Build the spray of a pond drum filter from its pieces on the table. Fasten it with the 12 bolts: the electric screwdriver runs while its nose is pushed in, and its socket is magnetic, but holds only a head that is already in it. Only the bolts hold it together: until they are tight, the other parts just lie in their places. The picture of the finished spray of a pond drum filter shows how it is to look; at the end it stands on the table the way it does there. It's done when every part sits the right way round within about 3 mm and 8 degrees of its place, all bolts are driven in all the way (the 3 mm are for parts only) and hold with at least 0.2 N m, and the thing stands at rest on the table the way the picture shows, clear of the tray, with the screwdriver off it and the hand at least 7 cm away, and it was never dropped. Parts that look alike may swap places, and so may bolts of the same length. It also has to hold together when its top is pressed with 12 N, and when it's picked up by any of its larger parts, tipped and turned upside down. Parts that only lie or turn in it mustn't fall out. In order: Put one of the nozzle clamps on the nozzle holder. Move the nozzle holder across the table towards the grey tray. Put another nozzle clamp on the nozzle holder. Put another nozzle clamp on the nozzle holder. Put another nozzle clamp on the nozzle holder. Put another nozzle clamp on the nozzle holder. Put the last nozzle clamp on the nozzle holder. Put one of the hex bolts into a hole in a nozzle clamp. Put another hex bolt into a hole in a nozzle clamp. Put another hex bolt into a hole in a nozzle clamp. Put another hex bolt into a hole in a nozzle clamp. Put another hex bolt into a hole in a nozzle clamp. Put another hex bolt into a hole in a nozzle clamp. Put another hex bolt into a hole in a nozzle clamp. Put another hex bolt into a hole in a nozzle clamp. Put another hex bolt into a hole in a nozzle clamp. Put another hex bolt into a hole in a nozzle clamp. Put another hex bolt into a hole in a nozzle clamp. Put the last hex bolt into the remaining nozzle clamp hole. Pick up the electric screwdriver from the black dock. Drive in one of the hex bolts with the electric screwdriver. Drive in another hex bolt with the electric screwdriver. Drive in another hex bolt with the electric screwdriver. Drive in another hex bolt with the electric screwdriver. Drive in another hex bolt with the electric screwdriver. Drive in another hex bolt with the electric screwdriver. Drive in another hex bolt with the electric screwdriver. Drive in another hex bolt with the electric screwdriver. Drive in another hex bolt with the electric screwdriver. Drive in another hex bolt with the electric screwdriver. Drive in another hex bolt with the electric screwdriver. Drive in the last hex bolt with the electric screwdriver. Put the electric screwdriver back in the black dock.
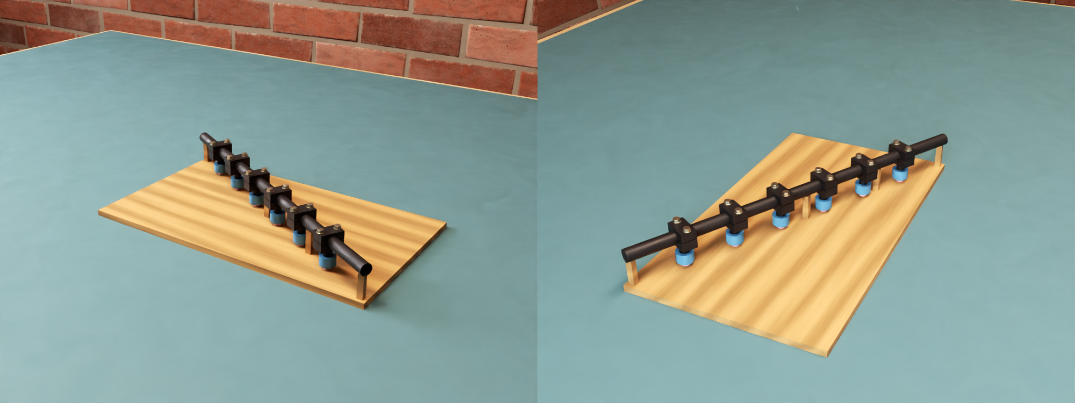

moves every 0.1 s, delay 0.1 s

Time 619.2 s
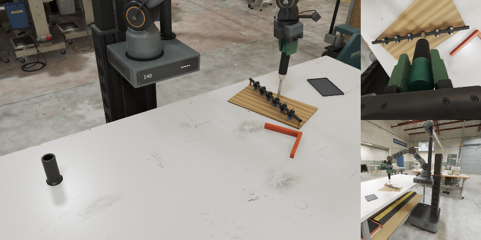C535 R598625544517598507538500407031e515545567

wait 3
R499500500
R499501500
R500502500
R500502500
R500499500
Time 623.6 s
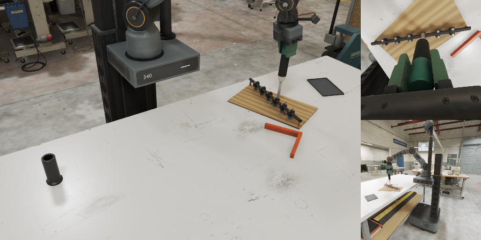C535 R598628545517598507538500407031e516546566

R500505500
hold
hold
hold
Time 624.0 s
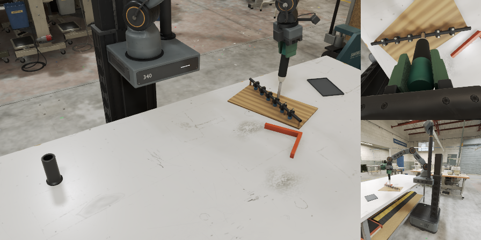C535 R598628545517598507538500407031e516546566

hold
R500505500
hold
hold
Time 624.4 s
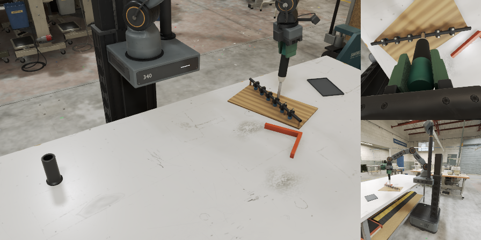C535 R598628544517598507538500407031e516546566

hold
R500505500
hold
hold
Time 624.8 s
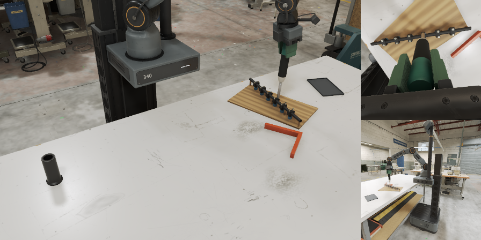C535 R598628544517598507538500407031e516546566

hold
hold
R500505500
hold
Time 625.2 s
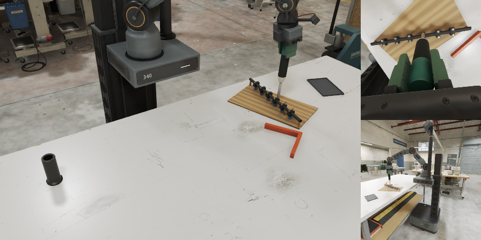C535 R598628544517598507538500407031e516546566

hold
hold
hold
R500505500
